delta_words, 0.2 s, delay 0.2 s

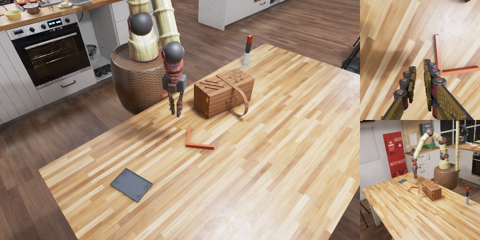R -34 676 811, 1 100 -2, 97 -1 -24, 14. Base. Camera 1587, -2 67 74, 100 2 0

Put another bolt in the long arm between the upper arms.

R left 70 down 27 near 78 cw 5 tipleft 1
